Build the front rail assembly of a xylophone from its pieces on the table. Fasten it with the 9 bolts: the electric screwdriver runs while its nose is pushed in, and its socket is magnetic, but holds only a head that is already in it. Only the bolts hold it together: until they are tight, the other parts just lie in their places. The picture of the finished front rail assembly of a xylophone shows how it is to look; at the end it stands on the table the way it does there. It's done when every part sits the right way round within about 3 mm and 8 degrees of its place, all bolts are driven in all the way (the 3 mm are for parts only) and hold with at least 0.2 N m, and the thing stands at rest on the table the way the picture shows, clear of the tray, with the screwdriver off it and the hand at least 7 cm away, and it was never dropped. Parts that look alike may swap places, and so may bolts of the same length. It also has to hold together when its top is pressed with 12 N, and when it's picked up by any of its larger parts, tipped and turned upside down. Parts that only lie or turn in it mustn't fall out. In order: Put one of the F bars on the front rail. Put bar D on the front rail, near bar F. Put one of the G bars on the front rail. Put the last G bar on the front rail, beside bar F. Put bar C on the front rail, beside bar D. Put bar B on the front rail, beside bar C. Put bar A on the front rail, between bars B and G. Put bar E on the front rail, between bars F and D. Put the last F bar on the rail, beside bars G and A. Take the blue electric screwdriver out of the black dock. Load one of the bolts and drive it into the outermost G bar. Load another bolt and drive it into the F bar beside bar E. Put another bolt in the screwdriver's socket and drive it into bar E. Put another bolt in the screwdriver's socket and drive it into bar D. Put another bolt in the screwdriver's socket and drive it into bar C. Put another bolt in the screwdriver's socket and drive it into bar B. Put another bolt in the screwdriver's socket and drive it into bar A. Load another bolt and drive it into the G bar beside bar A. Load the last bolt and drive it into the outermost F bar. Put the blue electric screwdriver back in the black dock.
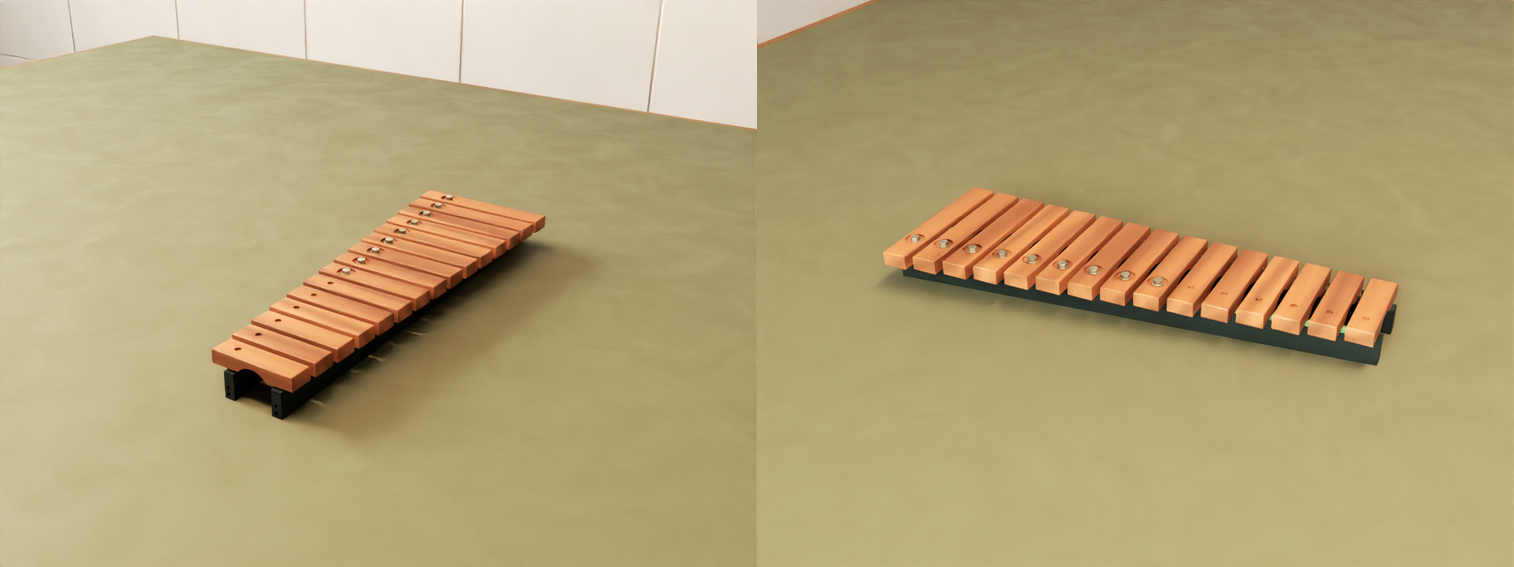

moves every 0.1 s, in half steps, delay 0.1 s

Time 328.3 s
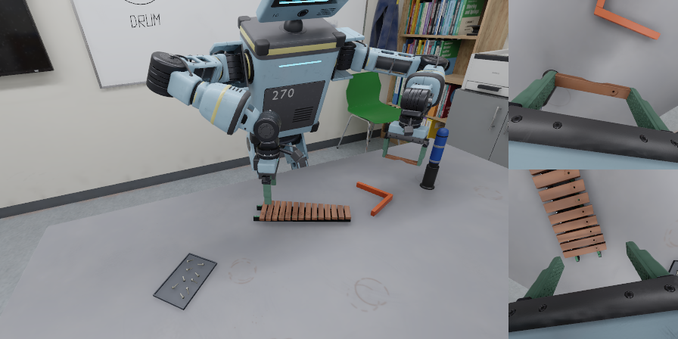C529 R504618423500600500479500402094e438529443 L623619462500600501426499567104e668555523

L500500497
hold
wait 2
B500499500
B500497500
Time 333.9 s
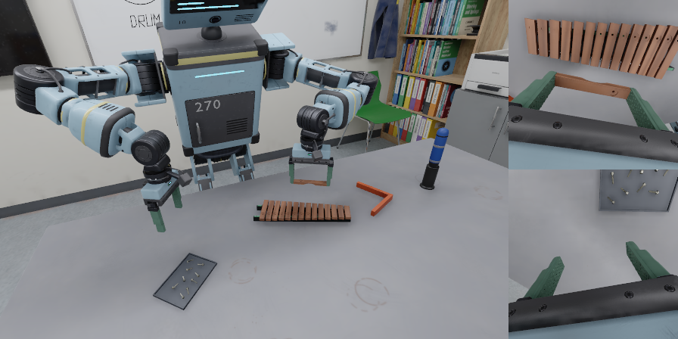C529 R432618400500600500479500402094e366529419 L534620436500600501401500513104e589560490

L437502494499438502500
L436500493499436502500
L437500494500436500500
L440500494500438500500
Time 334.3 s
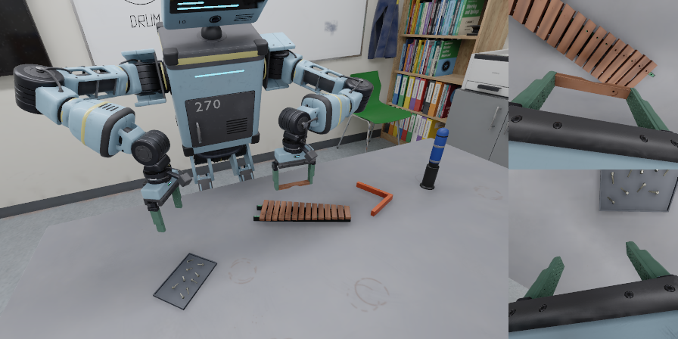C529 R432619400500600500479500402094e366529419 L520620434500600500406500467104e581564482

L442502495499442502500
L445506495499442502500e462516470
L445510495499440502500
L445514495500440500500
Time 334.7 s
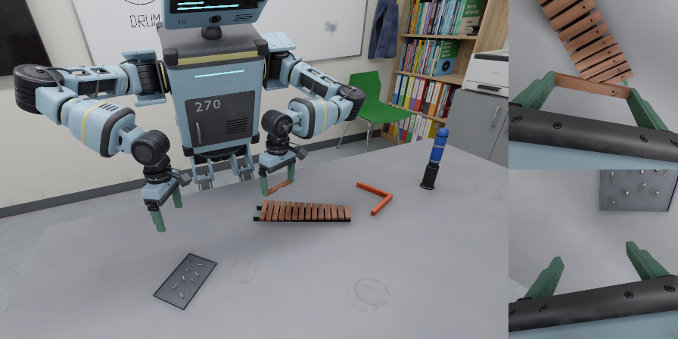C529 R432618400500600500479500402094e366529419 L508622433499600499430499429104e573568476

L445520495500442500500
L449526495499444502500
L454534496499448502500
L462538497499458502500e467528491
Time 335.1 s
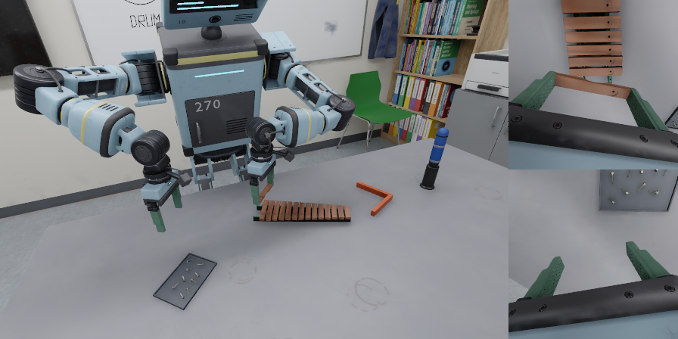C529 R432618400500600500479500402094e366529419 L497627432500600499465499406104e563576472

L477538498499472502500
L488534499500484500500
L496526499500494500500
L499518502
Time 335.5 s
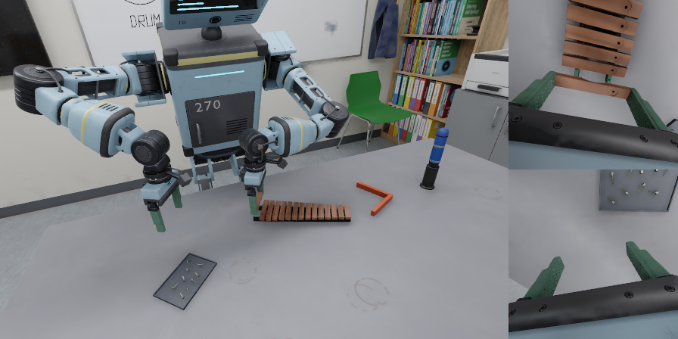C529 R432618400500600500479500402094e366529419 L493635432500600499479499402104e560580472

hold
hold
hold
hold
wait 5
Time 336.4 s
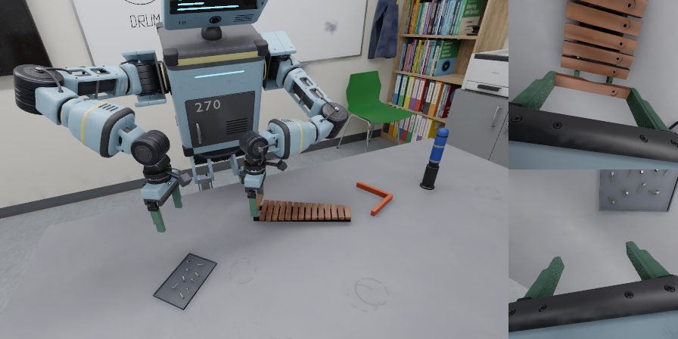C529 R432618400500600500479500402094e366529419 L493636432499600499479499402104e560580472

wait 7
L498502499
L498506499500498500500
L500512500
L501518498
L501520498500498500500
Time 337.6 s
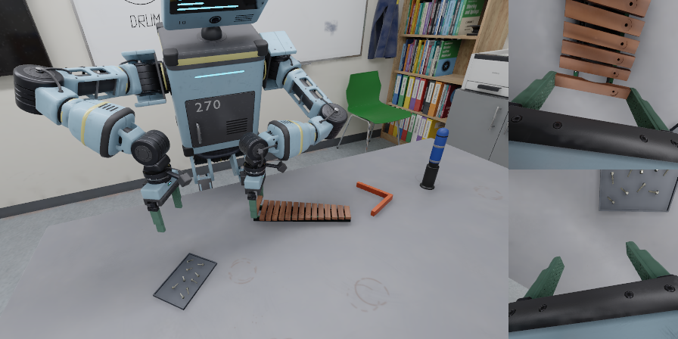C529 R432618400500600500479500402094e366529419 L493638432499600499480499402104e559582472

L500518500
L499512502
L500508500
L500504500
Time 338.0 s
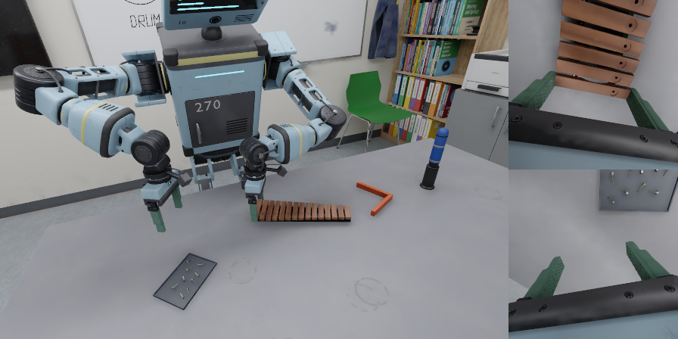C529 R432618400500600500479500402094e366529419 L493641432499600499480499402104e559583473

hold
L500502500502500501514
hold
L500500500500500500500
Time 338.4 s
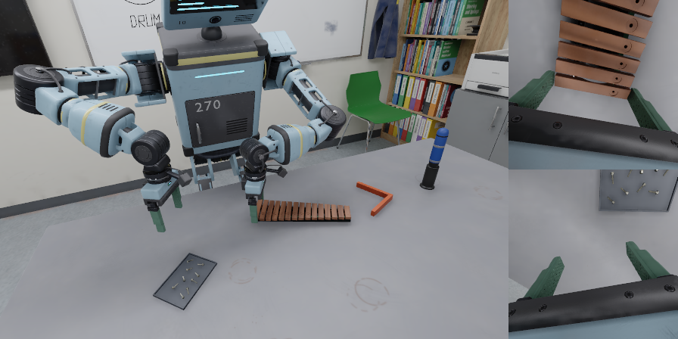C529 R432618400500600500479500402094e366529419 L493641432499600500480499402110e559583473

hold
hold
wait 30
L500498500
L500492500
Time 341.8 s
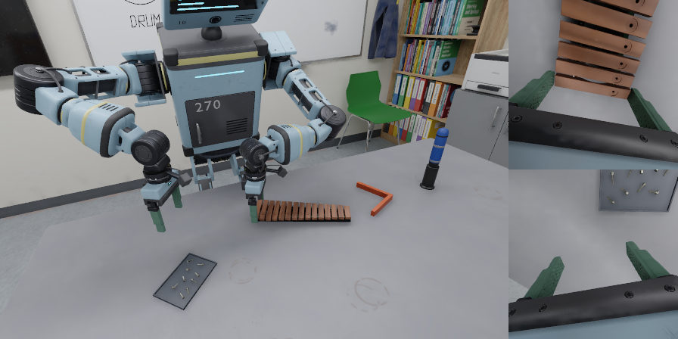C529 R432618400500600500479500402094e366529419 L493641432499600499480499402110e559583473

L500484500
L503472500
L510462500e512478494
L522454504
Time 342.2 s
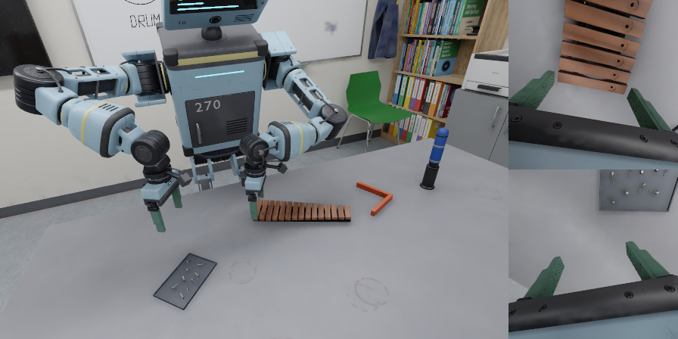C529 R432618400500600500479500402094e366529419 L494635432499600499480499402110e560580472

L541454505
L566458508501500498500
L583462508
L590470508
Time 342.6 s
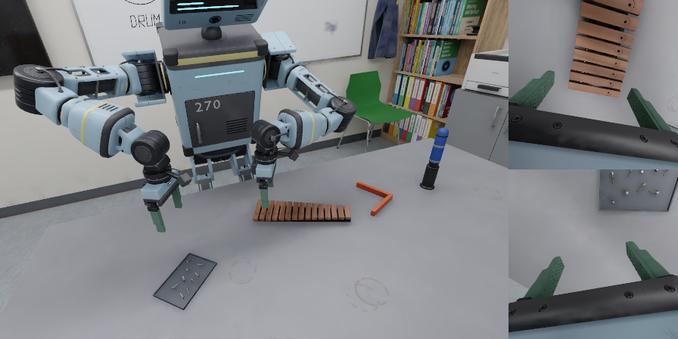C529 R432619400500600500479500402094e366529419 L507626433500600499480499402110e571575477

L595478509503500500500e565470547
L603484511
L608488511
L604490513
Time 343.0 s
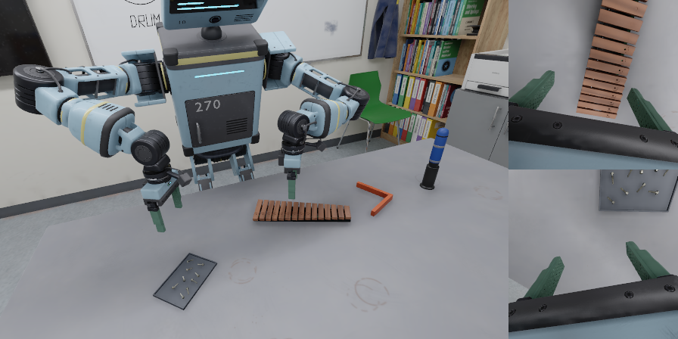C529 R432618400500600500479500402094e366529419 L529622436500600500480500402110e585569489

L598488511
L587486509e538470547
L570486506501500498500
L546490504
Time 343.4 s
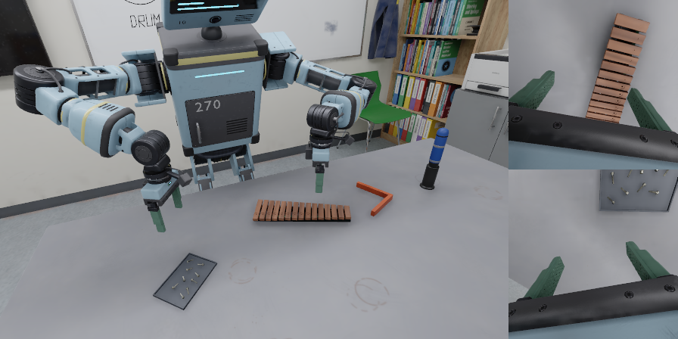C529 R432618400500600500479500402094e366529419 L548619438500600500480500402110e593564500

L526494502
hold
hold
L500500500
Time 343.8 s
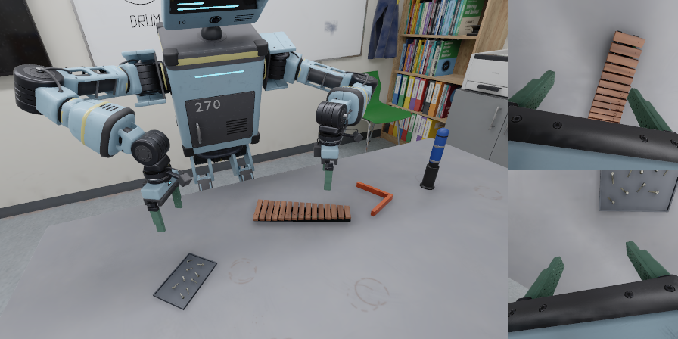C529 R432618400500600500479500402094e366529419 L551618438500600501480501402110e594563502

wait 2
B502500500
B511501500
B523501500
B528501500
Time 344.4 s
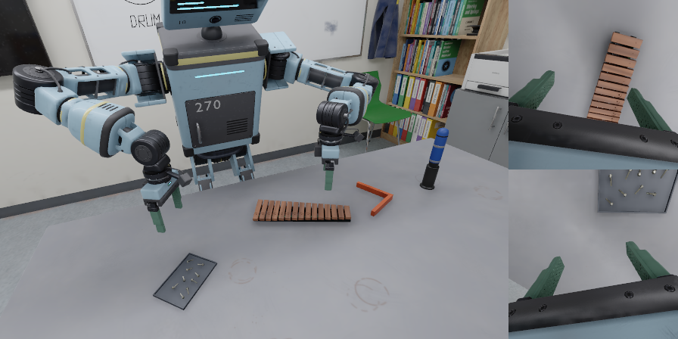C529 R434618396500600499479499402094e368529415 L553618435500600500480500402110e596563498

B522501500
hold
hold
hold
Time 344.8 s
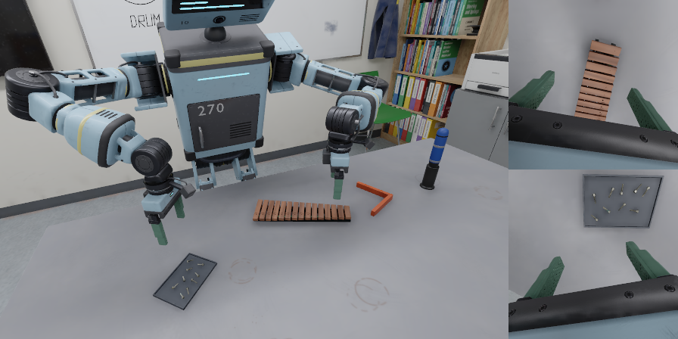C529 R436619390500600500479500402094e370529410 L555618428500600501480501402110e598563492

hold
hold
hold
hold
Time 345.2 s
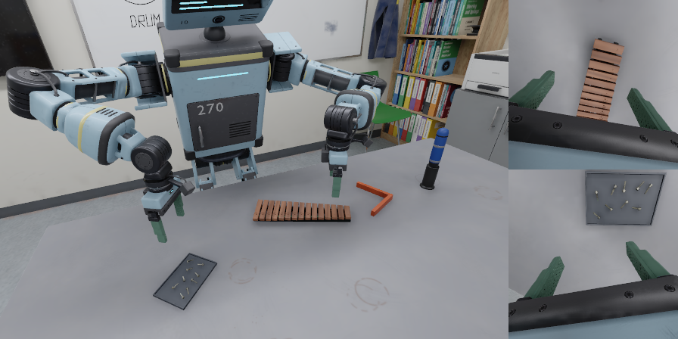C529 R436619390500600500479500402094e369529410 L555618428500600501480501402110e598563492

hold
hold
hold
hold
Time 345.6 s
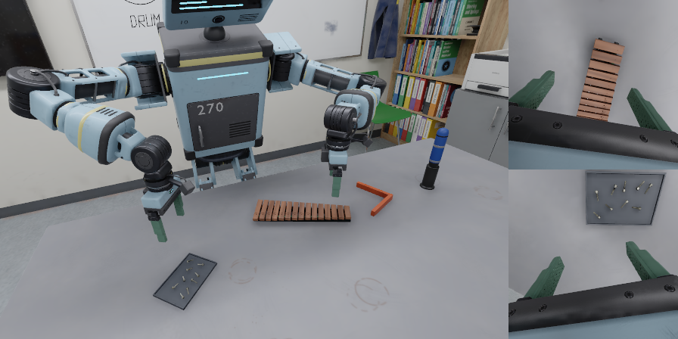C529 R436619390500600500479500402094e369529410 L555618429500600501480501402110e598563492

hold
hold
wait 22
L504498501500502500500
L514494505500504500500
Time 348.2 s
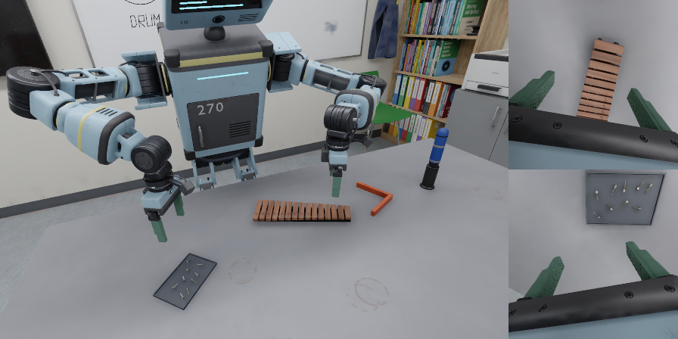C529 R436618390500600500479500402094e369529410 L555618429500600501480501402110e598563493

L530486509500508500491
L548478515500516500500
L566472521500522500483
L583466525500526500500
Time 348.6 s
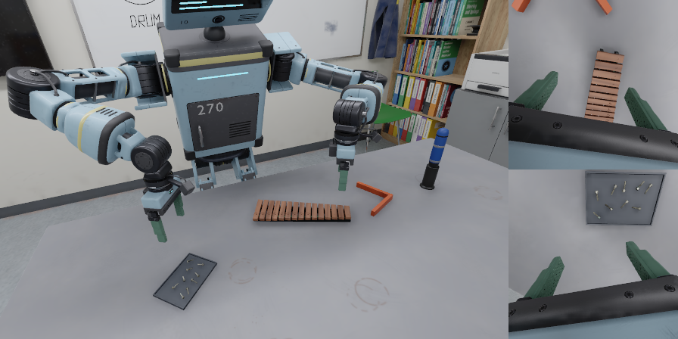C529 R436618390500600500479500402094e369529410 L565614432500600501469501405093e602559500

L591462528500528500492
L589462527500528500500
L587464526500526500491
L591464528500528500500
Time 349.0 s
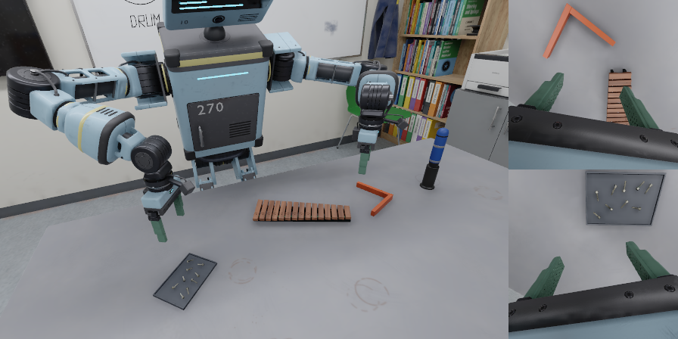C529 R436618390500600500479500402094e369529410 L584606438500600500450500413076e606552512

L595462529500530500491
L597462530501530498500
L595462529501530498495e505474534
L594464526500530500500
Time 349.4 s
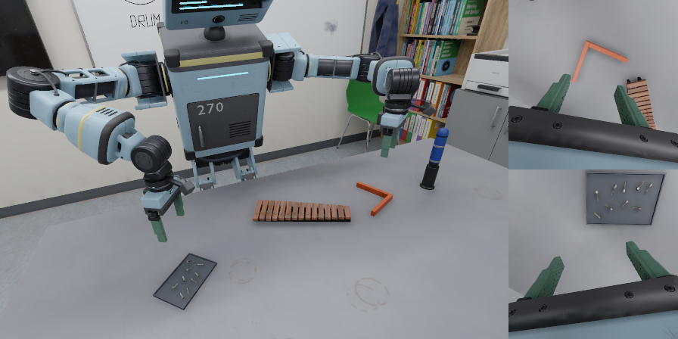C529 R436618390500600500479500402094e369529410 L605597445500600500432500427062e607547522

L592464527500528500500
L593462528501528498500
L593462528501530498500
L589464527500528500500
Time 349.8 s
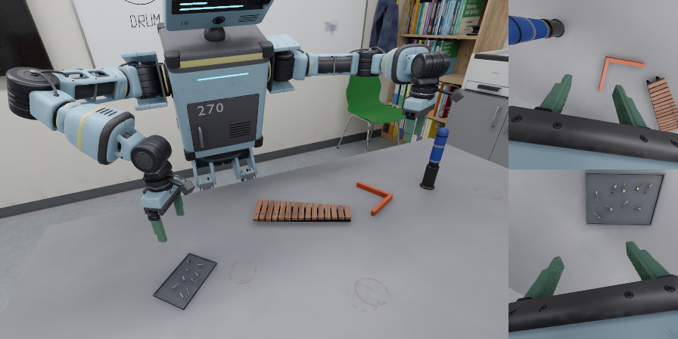C529 R436618390500600500479500402094e369529410 L625589451499600500418500443062e608544525

L586466528500528500500
L588466529501528498500
L582472527501526498500
L566482521501522498500e499488484
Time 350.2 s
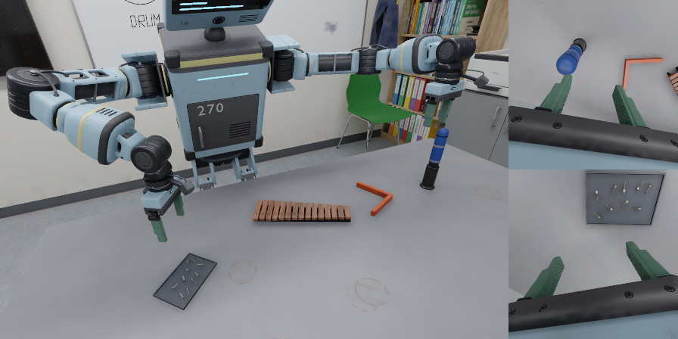C529 R436618390500600500479500402094e369529410 L644582457499600500408499461062e608543523

L549492514500516497500
L530500507500510497500
L513506502
L504502501
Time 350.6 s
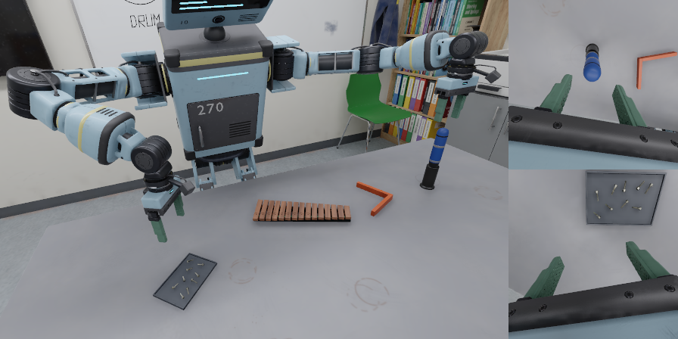C529 R436619390500600500479500402094e369529410 L651581459499600500405499469062e608542521

L500500500500500500500
L500500500
hold
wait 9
L500504500
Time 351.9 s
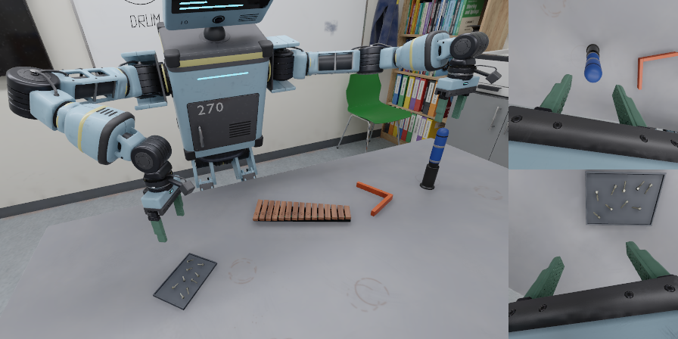C529 R436618390500600500479500402094e369529410 L651581459499600500405499469062e608542521

L500512500
L500522500
L501534498500500500496
L501546498
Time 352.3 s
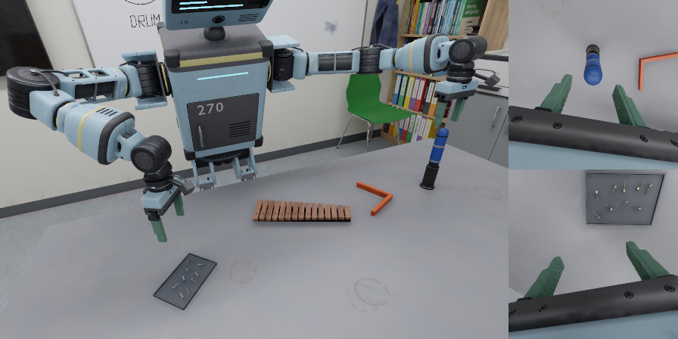C529 R436618390500600500479500402094e369529410 L651586459499600500405499469058e608543521

L500556500500500500494
L500564500
L500566500
L500558500
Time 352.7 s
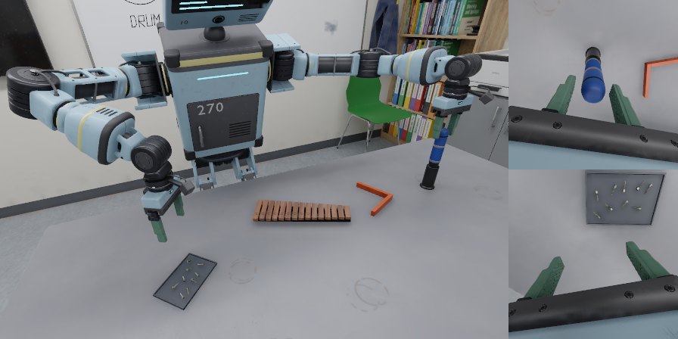C529 R436618390500600500479500402094e369529410 L651599459499600500405499469052e607546522

L500544500
L500530500
L500518500500500500503
hold
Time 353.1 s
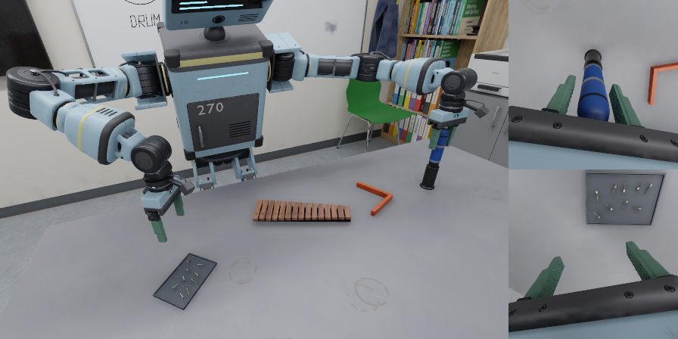C529 R436618390500600500479500402094e369529410 L651607459499600500405500469055e607548522

L500502500500500500495
L500500500500500500465
hold
hold
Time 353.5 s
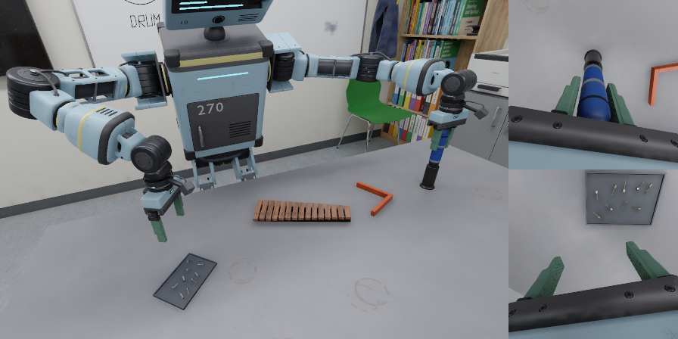C529 R436618390500600500479500402094e369529410 L651607459499600500405499469034e607548522

hold
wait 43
R501500498500502500500
R502506494500510500500 L500494500
R505512486500520500500 L500486500
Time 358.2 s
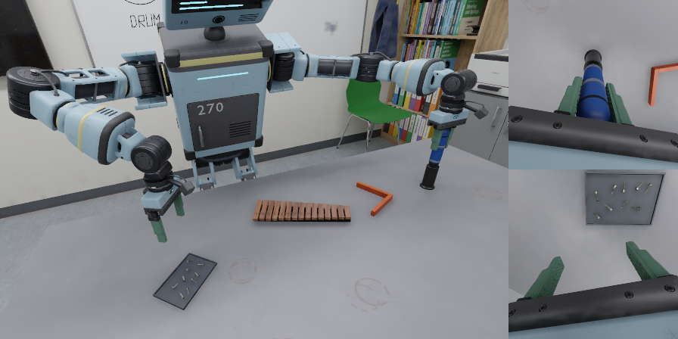C529 R436619390500600500476500403094e370529410 L651607459499600500405500469034e607548522

R508522476500536500500 L500470500
R510530465500550500471 L500456500
R512536457500560500500 L499450502
R515540452500568500460e539522484 L498446499
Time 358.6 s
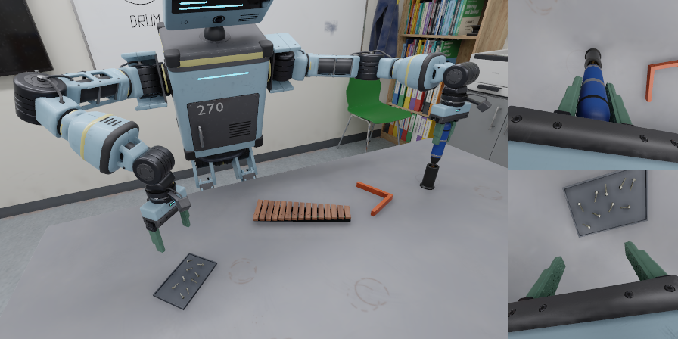C529 R439625382500600500444500417076e375534407 L651599459499600500405500469034e607546522

R516546450500570500460 L498442499
R514548453498564499460 L498440499
R510548465498548499462 L497440498
R506544477498532499500 L489442495497502500500
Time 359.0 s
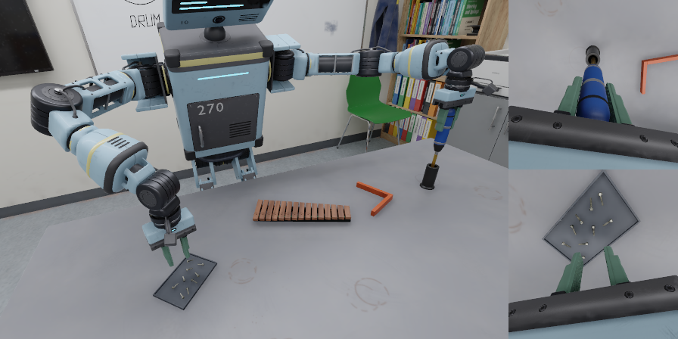C529 R442635373500600500413500451018e383540404 L651586459499600500405499469034e608544521

R503532490500516500500 L473448490496504502500
R501520496 L456456486495506504500e500484510
L438460480494510505500
L423466477493512507500
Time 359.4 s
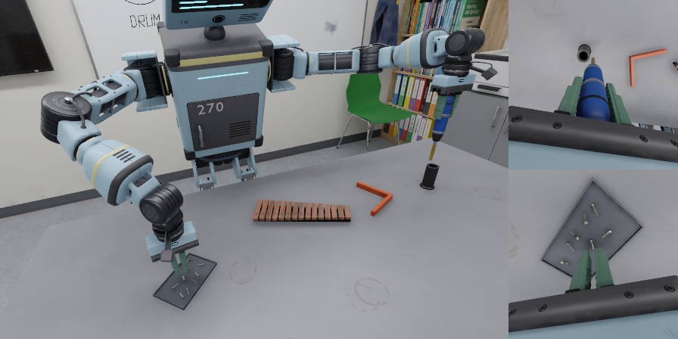C529 R442640371500600500410500457008e386543404 L642576455497600496404496474034e608541523

L409468472493514507500
R500500500 L403466470493516507500
L402472469493516507500
L403478467494516505500
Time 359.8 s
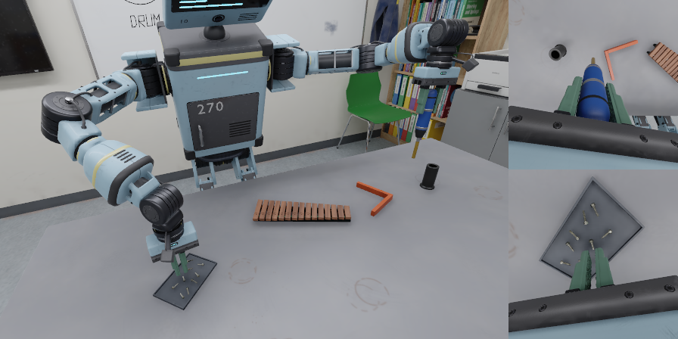C529 R442640371500600500410500457008e386543404 L622570449492599491402491485034e608541524

L405486468495516504500
L405492471496516505500e500498483
L401496470496516505500
L400498467498516503500
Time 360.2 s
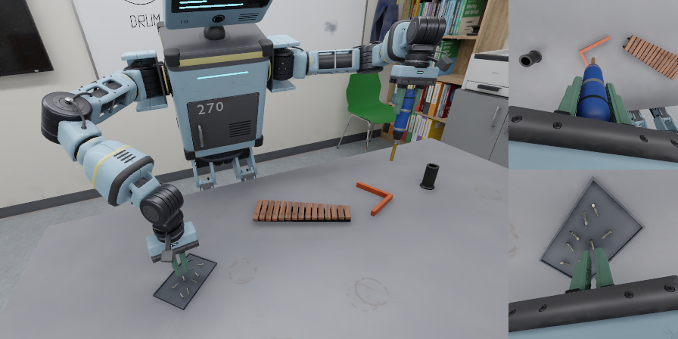C529 R442640371500600500410500457008e386544404 L601569442488599490401488497034e608541521

L405498468499516502500
L409498469500514500500
L408498470500514500500
L405498471501514498500e489500443
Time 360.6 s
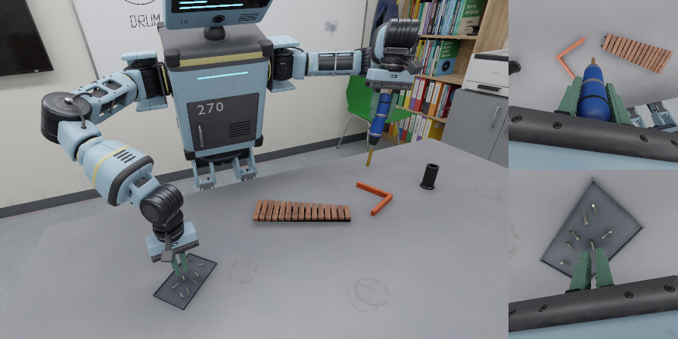C529 R442640371500600500410500457008e386544404 L581569435487599491401488509034e606542510

L407500472502514497500
L408502473502514497500
L408508473504514495500
L407508472505512494500e472496423
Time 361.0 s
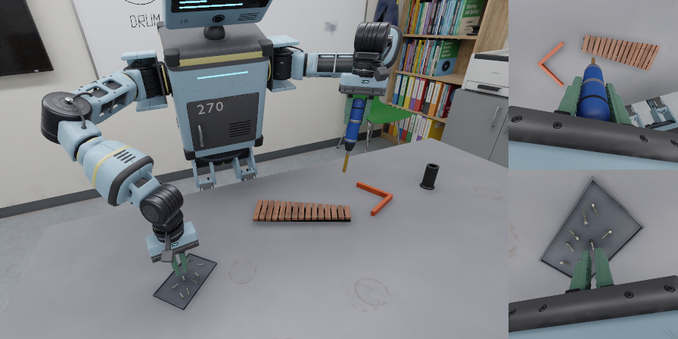C529 R442640371500600500410500457008e386544404 L561570429490599494402491519034e602543495

L403512470503512492500e466480421
L403514470504512491500e459476421
L414512472504510491500e456470428
L429512478504508491500
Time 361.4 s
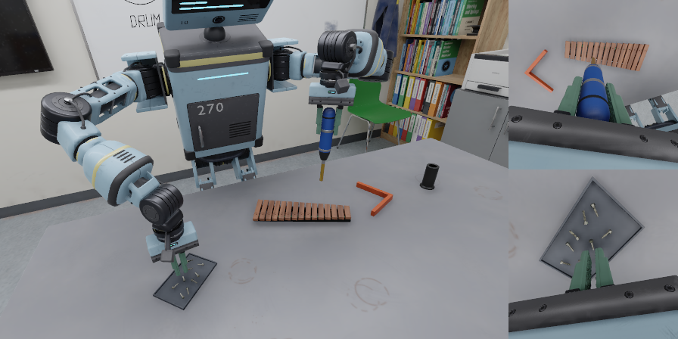C529 R442640371500600500410500457008e386543404 L540573423497600499404497527034e594538478

L451508486e469486458
L471504492502502497500
L490498497
hold
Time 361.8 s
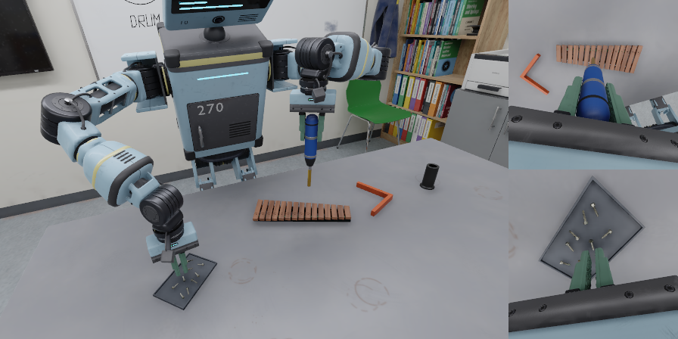C529 R442640371500600500410500457008e386544404 L533575421500600501404500529034e589536471

L500498500
hold
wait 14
R498504499
R500510497498502499500
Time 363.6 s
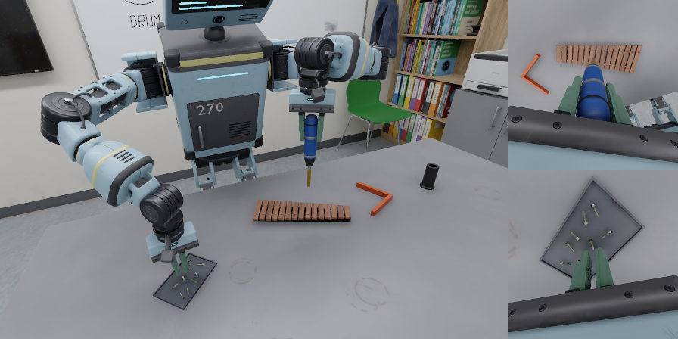C529 R442640371500600500410500457008e386544404 L533575420500600501404500529034e589536471

R501514496
R501516496
R501514498
R500512500
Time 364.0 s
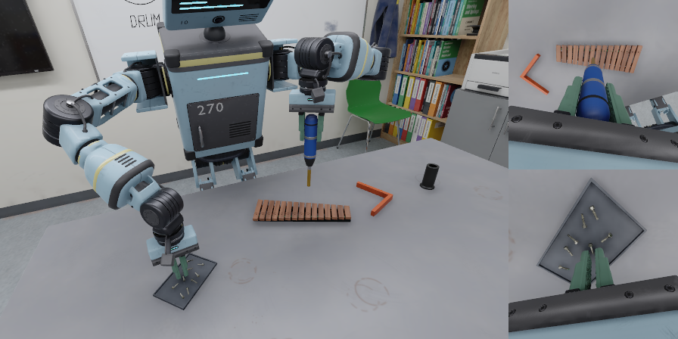C529 R442643370500600500409500458008e387546404 L533575420500600501404500529034e589536471

R500508500
R500506500
hold
hold
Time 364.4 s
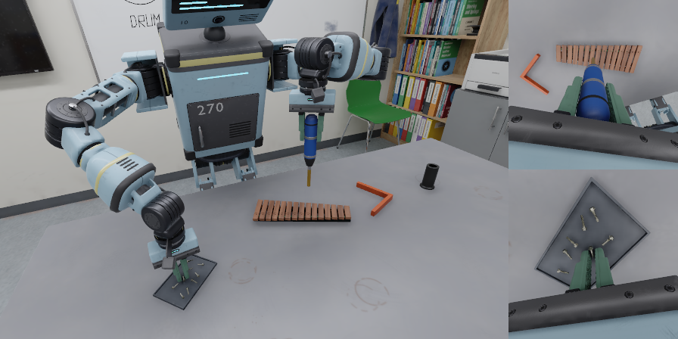C529 R442645370500600500409500458008e387547404 L533575420500600500404500529034e589536471

R500500500500500500492
hold
hold
hold
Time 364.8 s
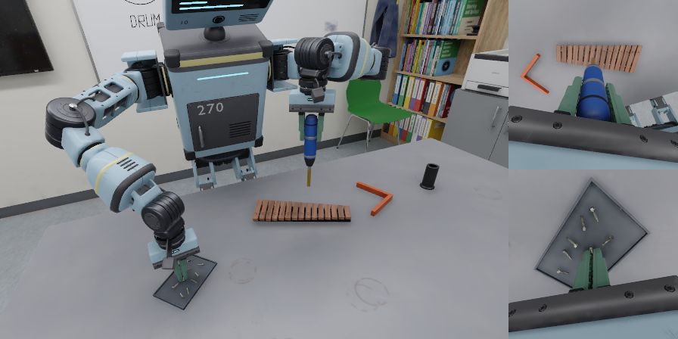C529 R442645370500600500409500458002e387547404 L533575420500600501404500529034e589536471

hold
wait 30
R500494500 L494496498
R503484502501498498500 L487494498
R514472508500492493500 L474492496
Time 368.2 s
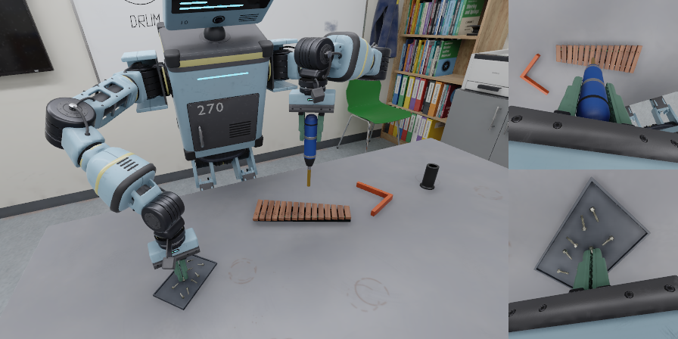C529 R442644370501600500409500458002e387546404 L532574420500600501404500529034e588536470

R529464518500486483500 L466494493
R549456531499476470500e470482508 L461498492
R570452543499466460500 L464500491
R583456553495458452500 L472500494
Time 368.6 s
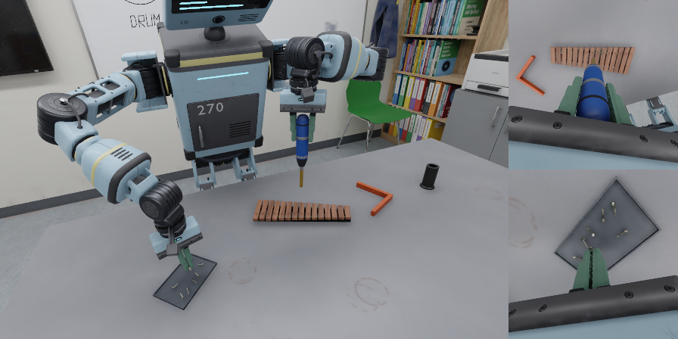C529 R451636375517599501418515445002e381543405 L525574419500600501404500529034e583535465

R588464559493456448500 L482502497
R594470561488458445500 L490500497
R596480562487460443500
R593488560483464445500e496552509
